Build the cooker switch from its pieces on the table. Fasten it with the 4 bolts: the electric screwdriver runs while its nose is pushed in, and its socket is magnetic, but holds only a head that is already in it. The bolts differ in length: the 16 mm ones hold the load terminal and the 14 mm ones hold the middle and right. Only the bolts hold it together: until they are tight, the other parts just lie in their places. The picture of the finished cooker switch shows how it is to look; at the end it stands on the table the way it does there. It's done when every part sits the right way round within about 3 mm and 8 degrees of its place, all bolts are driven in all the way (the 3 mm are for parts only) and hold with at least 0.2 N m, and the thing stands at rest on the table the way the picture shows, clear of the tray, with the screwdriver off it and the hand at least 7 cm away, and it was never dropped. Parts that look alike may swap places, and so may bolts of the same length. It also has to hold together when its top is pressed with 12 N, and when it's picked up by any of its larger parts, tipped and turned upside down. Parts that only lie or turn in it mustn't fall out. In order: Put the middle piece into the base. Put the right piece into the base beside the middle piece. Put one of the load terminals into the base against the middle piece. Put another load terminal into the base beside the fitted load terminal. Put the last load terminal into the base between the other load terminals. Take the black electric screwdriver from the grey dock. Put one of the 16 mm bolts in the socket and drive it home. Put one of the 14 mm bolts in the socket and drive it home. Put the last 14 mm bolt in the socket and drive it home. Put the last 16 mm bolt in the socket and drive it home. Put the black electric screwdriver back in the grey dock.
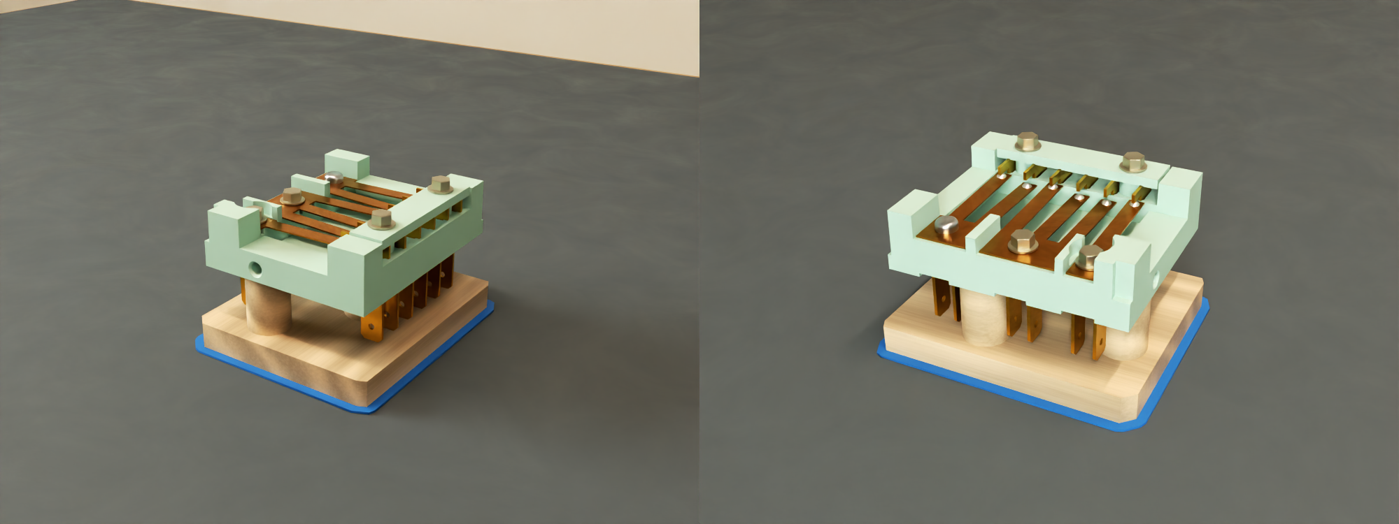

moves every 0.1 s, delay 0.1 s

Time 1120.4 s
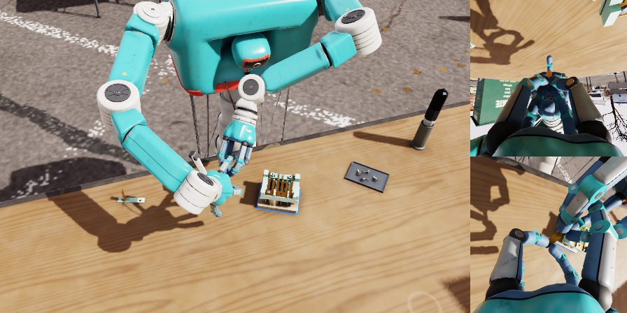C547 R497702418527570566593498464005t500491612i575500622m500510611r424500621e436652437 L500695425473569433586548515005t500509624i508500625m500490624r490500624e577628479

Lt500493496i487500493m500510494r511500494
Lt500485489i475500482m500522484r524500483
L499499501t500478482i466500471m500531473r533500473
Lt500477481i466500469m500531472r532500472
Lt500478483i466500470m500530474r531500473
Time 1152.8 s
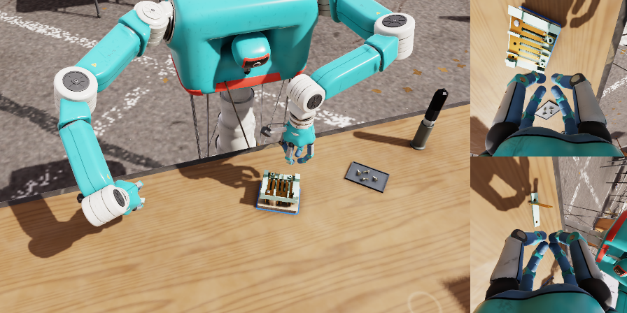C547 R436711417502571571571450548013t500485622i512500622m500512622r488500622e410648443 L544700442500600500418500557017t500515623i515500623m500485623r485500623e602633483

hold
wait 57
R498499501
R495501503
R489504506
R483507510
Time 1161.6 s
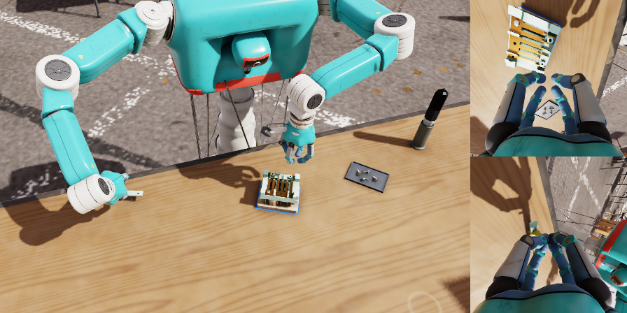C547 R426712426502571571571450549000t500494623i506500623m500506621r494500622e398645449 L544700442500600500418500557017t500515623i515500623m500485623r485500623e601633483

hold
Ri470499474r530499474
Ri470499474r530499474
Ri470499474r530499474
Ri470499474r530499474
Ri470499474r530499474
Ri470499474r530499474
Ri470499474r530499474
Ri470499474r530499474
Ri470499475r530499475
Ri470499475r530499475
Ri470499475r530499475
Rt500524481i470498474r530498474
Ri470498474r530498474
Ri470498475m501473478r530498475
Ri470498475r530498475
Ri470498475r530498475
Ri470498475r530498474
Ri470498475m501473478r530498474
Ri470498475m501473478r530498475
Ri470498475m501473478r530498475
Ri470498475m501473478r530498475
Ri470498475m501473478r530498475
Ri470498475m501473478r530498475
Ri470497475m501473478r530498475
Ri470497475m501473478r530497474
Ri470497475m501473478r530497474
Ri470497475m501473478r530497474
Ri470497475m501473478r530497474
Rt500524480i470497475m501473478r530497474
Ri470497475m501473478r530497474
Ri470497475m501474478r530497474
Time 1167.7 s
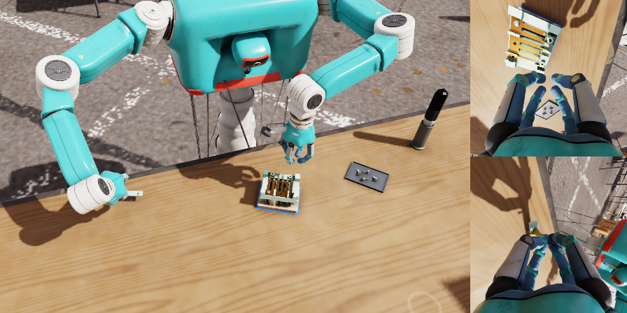C547 R426712426502571571571450549000t500495622i505500622m500506622r494500622e398645449 L544700442500600500418500557017t500515623i515500623m500485623r485500623e601633483

R515496502499495486500i472496477m501473478r531497473 L495497502498487508500
R523495503498492479500i472496477m501473478r531497473 L493496502498481513500
R529493505495489473500i472496477m501473478r531497473 L491496502498476518500
R534492506493488468500i472496477m501473478r531497473 L489495502500472522500m500499500
R536492506491487466500i472496477m501473478r531497473 L488495503502470524500
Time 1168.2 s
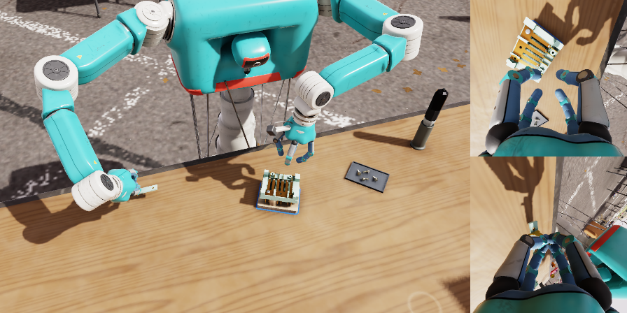C547 R436711427516571569546433559000t500495622i505500622m500506622r494500622e397645450 L540699442481598494406484531035t500525623i525500623m500476623r475500623e609635486

R536493505489487466500i472496477m501473478r531496473 L488495502504470525500
R536493504487488466500i472496478r531496473 L487495502507472525500
R536494504486488467500i472496478r531496473 L487494502509473526500
R536494504484489468500i472496478r531496473 L487495502511475527500
R537493505481489468500i473496478m501473478r531496473 L488495502513476528500
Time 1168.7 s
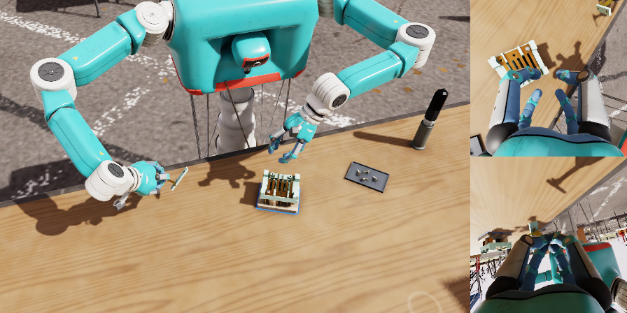C547 R457708429544566562485438577000t500495622i505500622m500506622r494500622e394650453 L532696442444581482422442477036t500525623i525500623m500475623r475500623e621646494

R536493505479490469500i473496478r531496473 L488495502516478528500
R537493505478491470500i473496478r531496473 L487495502517480529500e509528512
R537493506477491472500i473496478r531496473e498514504 L488495503516484527500
R537492506475492473500i473496478r531496473 L489495503515488523500
R537492506473493473500i473496478r531496472 L491495502512491518500
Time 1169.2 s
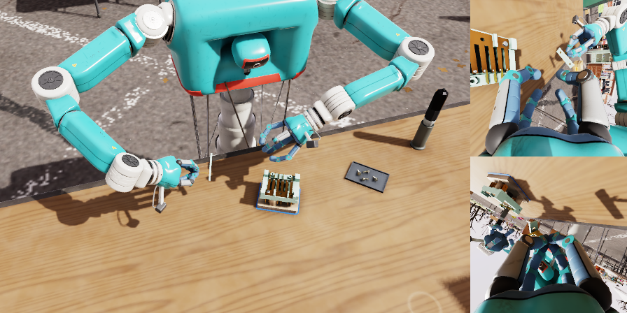C547 R478705432568555549447491584000t500495622i505500622m500506622r494500622e392657456 L525694443418550474476427436036t500525623i525500623m500475623r475500623e626661501

R536495507472494474500i473496478r531496472 L494498502508494512500
R533495505474496478500i473496478r531496472 L497497501504497507500
R529494504476497481500i473496478r531496472
R521494504482498486500i473496478r531496472
R514496503488499491500i473496478r531496472
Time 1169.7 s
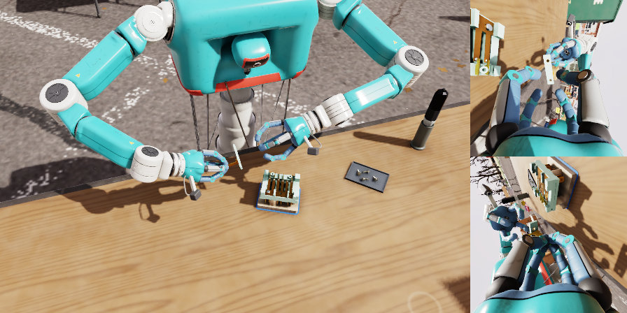C547 R497702434586540533449554567000t500495622i505500622m500506622r494500622e393669458 L522692443411536471498434425036t500525623i525500623m500475623r475500623e626668503

R508497502493500495500i473496478r531496472
Ri473496478r531496472
Ri473496478r531496472
Ri473496478r531496472
Ri473496478r531496472
Ri473496478r531496472
Ri473496478r531496472
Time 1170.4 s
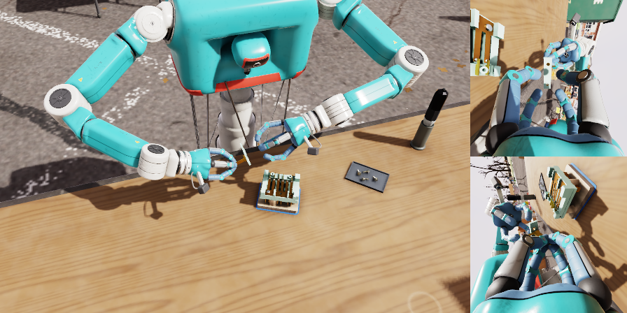C547 R501701434589536529454566560000t500495622i505500622m500506622r494500622e394672459 L522692443411536471497434425036t500525623i525500623m500475623r475500623e626668503

Ri473496478r531496472
Ri473496478r531496472
Ri473496479r531496472
Ri473496479r531496472
Ri473496479r531496472
Ri473496479r531496472
Ri473496479r531496472
Ri473496479r531496472
Ri473496479r531496472
Rt500523482i473496479r531496472
Ri473496479r531496472
Ri473496479r531496472
Ri474496479r531496471
Ri474496479r531496471
Ri474496479r532496471
Ri474496479r531496471
Ri474496479r531496471
Ri474495479r532496471
Ri474495479r532496471
Ri474495479r532496471
Ri474495479r532496471
Ri474495479r532496471
Ri474495479r532496471
Ri474495479r532496471 L497500499500501499500
Ri474495479r532496471 L493502497
Ri474495480r532496471 L486505495500502498500
Ri474495480r532496471 L481507493500502497500
Ri474495480r532496471 L481507494
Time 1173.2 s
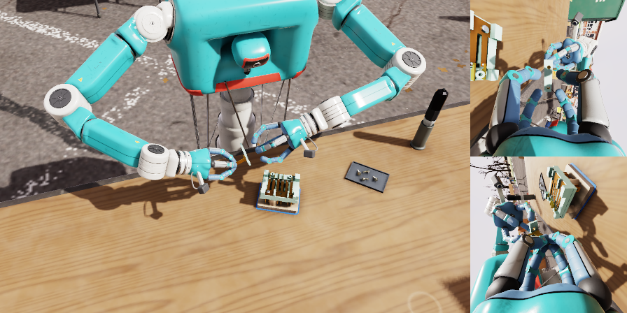C547 R501701434589536529454566560000t500495622i505500622m500506622r494500622e394672459 L519694442412538473495434425036t500525623i525500623m500475623r475500623e623669501

Ri474495480r532496471 L484505495
Ri474495480r532496471 L490503497
Ri474495480r532496471 L495501499
Ri474495480r532496471 L497499501
Ri474495480r532496471
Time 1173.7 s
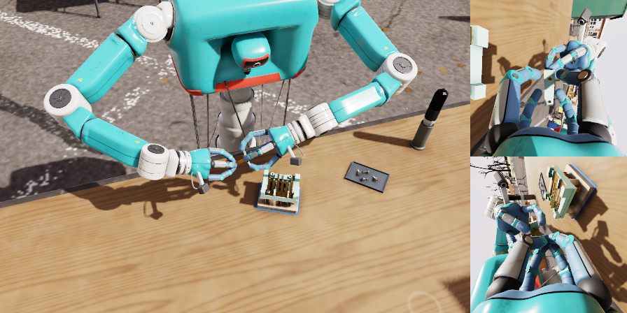C547 R501701434589536529454566560000t500495622i505500622m500506622r494500622e394672459 L511697439412539474493434425036t500525623i525500623m500475623r475500623e616670496

Ri474495480r532496471
Ri474495480r532496471
Ri474495480r532496471
Ri474495480r532496471
Ri474495480r532496471
Ri474495480r532496471
Ri474495480r532496471
Ri474495480r532496470
Ri474495480r532496470
Ri474495480r532496470
Ri474495480r532496470
Ri474495480r532496470
Ri474495480r532496470
Ri474495480r532496470
Ri475495480r532496470
Ri475495480r532496470
Ri475495481r532496470
Ri475495481r532496470
Ri475495481r532496470
Ri475495481r532496470
Ri475495481r532496470
Ri475495481r532496470
Ri475495481r532496470
Ri475495481r532496470
Ri475495481r532496470
Ri475495481r532496470
Ri475495481r532496470
Ri475495481r532496470
Ri475495481r532496470 L500497500
Ri475495481r532496470
Ri475495481r532496470
Ri475495481r532496470 Lt500498500i498500500m500502500r503500500
Ri475495481r532496470 Lt500496500i496500500m500505500r505500500
Ri475495481r532496470 Lt500496500r505500500
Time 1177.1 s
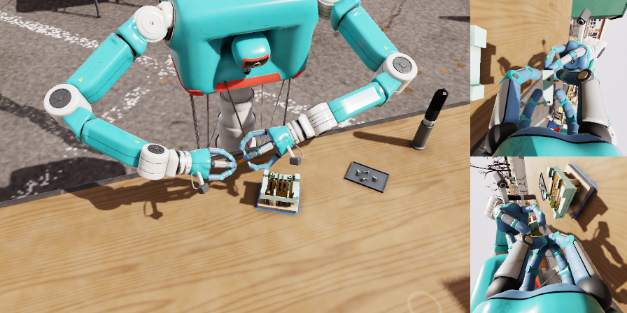C547 R501701434589536529454566560000t500495622i505500622m500506622r494500622e394672459 L511697439412539474493434425036t500525623i525500623m500476623r475500623e616670496

Ri475495481r532496469 Lt500496500i496500500m500505500r505500500
Ri475495481r532496469 Lt500496500i496500500
Ri475495481r532496469 Lt500496498i494500498m500506497r506500497
Ri475494481r532496469 Lt500492496i487500494m500514493r514500493
Ri475494481r532496469 Lt500489494i483500491m500519490r519500490
Ri475494481r532496469 Lr517500491
Ri475494481r532496469 Lt500490495
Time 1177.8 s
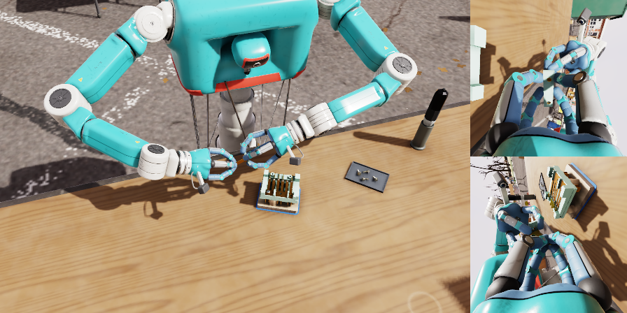C547 R501701434589536529454566560000t500495622i505500622m500506622r494500622e394672459 L511697439412539474493434425021t500517621i517500621m500483622r484500622e616670496

Ri475494481r532496469
Ri475494481r532496469
Ri475494481r532496469
Ri475494482r532496469
Ri475494482r532496469
Ri475494481r532496469
Ri475494481r532495469
Ri475494481r532495469
Ri475494481r532495469
Ri475494481r532495469
Ri475494481r533495469
Ri475494481r533495469
Ri475494481r533495469
Ri475494481r533495469
Ri475494481r533495469
Ri475494481r533495469
Ri475494481r533495469
Ri475494481r533495469
Ri475494481r533495469
Ri475494481r533495469
Ri475494481r533495469
Ri475494481r533495469 Lm499516492
Ri475494481r533495469 Lm499516492
Ri475494481r533495469 Lm499516492
Ri475494481r533495469 Lm499516492
Ri475494481r533495469 Lm499516492
Ri475494481r533495468 Lm499516492
Ri475494481m500474478r533495468 Lm499516492
Ri475494481r533495468 Lm499516492
Ri475494481r533495468 Lm499516492
Ri475494481r533495468 Lm499516492
Ri475494481r533495468 Lm499516492
Ri475494481r533495468 Lm499516492
Ri475494481r533495468 Lm499516492
Ri476494481r533495468 Lm499516492
Ri476494481r533495468 Lm499516492
Ri476494481r533495468 Li486501493m499516492r516501492
Ri476494482r533495468 Li486501493m499516492r516501492
Ri476494482r533495468 Li486501493m499516492r516501492
Ri476494482r533495468 Li486501493m499516492r516501492
Ri476494482r533495468 Li486501493m499516492r516501492
Ri476494482r533495468 Li486501493m499516492r516501492
Ri476494482r533495468 Li486501493m499516492
Ri476494482r533495468 Li486501493m499516492r515501492
Ri476494482r533495468 Li486501493m499516492r515501492
Ri476494482r533495468 Li486501493m499516492r515501492
Ri476494482r533495468 Li486501493m499516492r515501492
Ri476494482r533495468 Li486501493m499516492r515501492
Ri476494482r533495468 Li486501493m499516492r515501492
Ri476494482r533495468 Li486501493m499516492r515501492
Ri476494482r533495468 Li486501493m499516492r515501492
Ri476494482r533495468 Li486501493m499516492r515501492
Ri476494482r533495468 Li486501493m499516492r515501492
Ri476493482r533495468 Li486501493m499516492r515501492
Rt500520485i479495485m500477482r530496473 Li486501493m499516492r515501492
Rt500509495i491497495m500489494r514498491 Li486501493m499516492r515501492
Rt500499500i501500500m500501500r499500500 Li486501493m499516492r515501492
Rt500498500i502500500m500502500r498500500 Li486501493m498516492r515501492
Rt500498499i502500499m500503499r497500499 Li486501493m498516492r515501492
Rt500497499i503500499m500503499r497500499 Li486501493m498516492r515501492
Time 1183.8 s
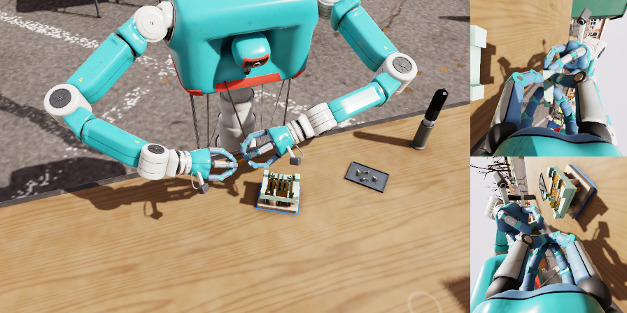C547 R501701434589536529454566560002t500493623i507500623m500508623r492500623e394672459 L511697439412539474493434425021t500517621i517500621m500483622r484500622e616670496

Rt500494500i507500500m500506500r494500500 Li486501493m498516492r515501492
Rt500492501i508500501m500507501r493500501 Li486501493m498516492r515501492
Rt500495501i506500501m500505501r495500501 Li486501493m498516492r515501492
Ri503500501m500502501r498500501 Li486501493m498516492r515501492
Li486501493m498516492r515501492
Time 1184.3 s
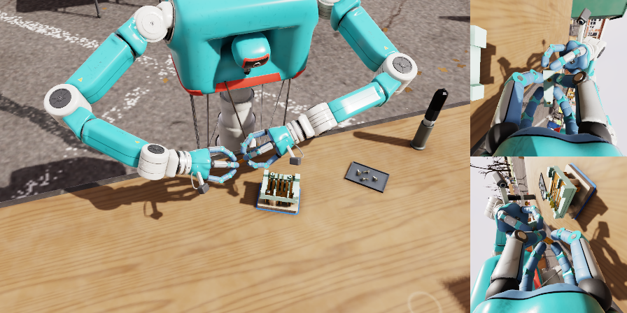C547 R501701434589536529454566560015t500486623i514500623m500514622r486500623e394672459 L511697439412539474493434425021t500517621i517500621m500483622r484500622e616670496

R497496500 Li486501493m498516492r515501492
R492494498 Li486501493m498516492r515501492
R485492496i499500500 L500498501i486501493m498516492r515501492
R479491495 Li486501493m498516492r515501492
R477490493 L502498501503499498500i486501493m498516492r515501492
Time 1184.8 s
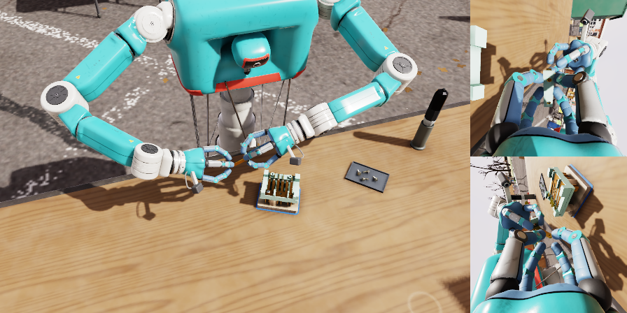C547 R496699433589536529454566559017t500485623i516500624m500515623r485500624e392671460 L511697439412539474493434425021t500517621i517500621m500483622r484500622e616670496

R478490493 L504498501507498495500i486501493m498516492r515501492
R483490494 L506497500513495491500i486501493m498516492r515501492
R488493497 L509496500519491486500i486501493m498516492r515501492
R493495499 L513495500524486482500i486501493m498516492r515501492
L515496501527482479500i486501493m498516492r515501492
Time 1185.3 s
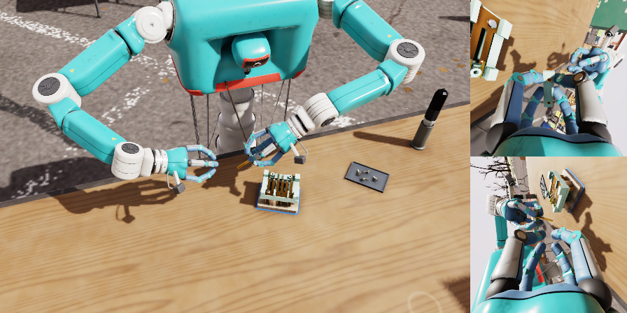C547 R487695430589536529454566560017t500485623i515500623m500515623r485500623e387667463 L515697439423559477493456411020t500517621i517500621m500483622r484500622e616656492

L515496501527479478500i486501493m498516492r515501492
L515496501525477477500i487501493m498516492r515501492
L515496501522475476500i487501493m498516492r515501492
L514497501520473475500i487501493m498516492r515501492
L512499501516474476500i487501493m498516492r515501492
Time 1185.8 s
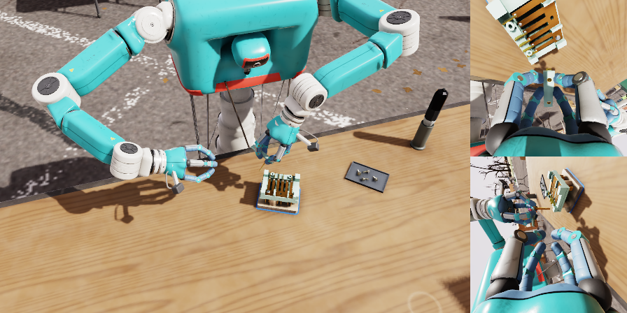C547 R487695430589536529454566560017t500485623i515500623m500515623r485500623e387667463 L525697439464593488525498403020t500517621i516500621m500483622r484500622e605631485

L511501501512476477500i487501493m498515492r515501492
L509503501508481481500i487501494m498515493r516501492
L506505501505487487500i487501494m498515493r516501492
L504506501503492493500i487501494m498515492r516501492
L502506500501497497500i487501494m498516492r515501492
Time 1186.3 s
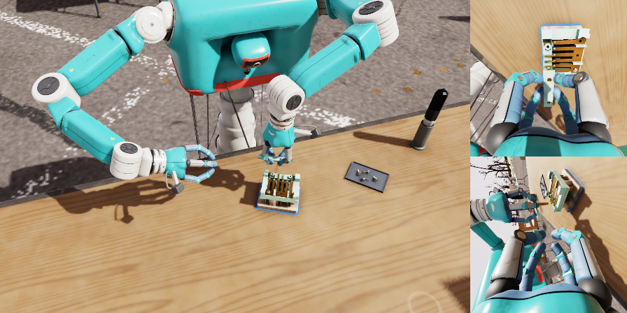C547 R487695430589536529454566559017t500485623i515500623m500515623r485500623e387667463 L531699440498600499557500418020t500517621i516500621m500483622r484500622e587623481

Li487501493m498515492r515501492
L499500501i487501493m498515492r515501492
Li487501493m498515492r515501492
Li487501494m498515493r515501492
L500498501i487501494m498515493r516501492
Li487501494m498515493r516501492
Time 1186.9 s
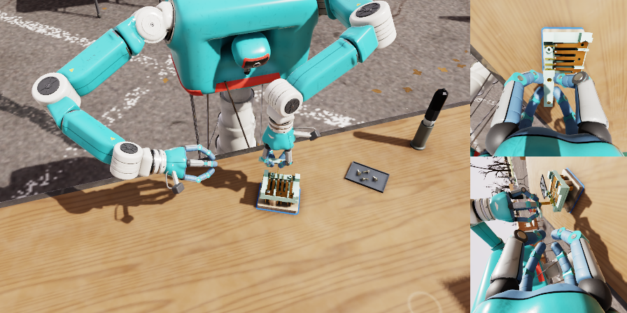C547 R487695430589536529454566559017t500485623i515500623m500515623r485500623e387667463 L531702440501600500559499419020t500517621i516500621m500483622r484500622e586624481

L500498501i487501494m498515492r515501492
Li487501494m498515492r515501492
Li488501493m497515492r515501492
Li488501494m497515493r515501493
Li488501494m497515493r515501493
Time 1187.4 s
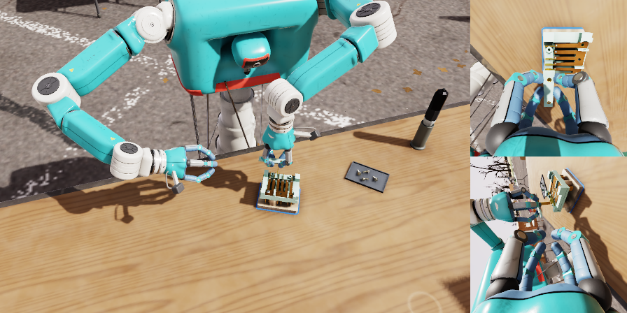C547 R487695430589536529454566560017t500485623i515500623m500515623r485500623e387667463 L531702440501600500559499419020t500517621i516500621m500483622r484500622e586624481

Li488501494m497515492r515501492
Li488501494m497515492r516501491
Li488502495m497515493r515501492
Li488502494m497515492r515501492
Li488502494m497515492r515502492
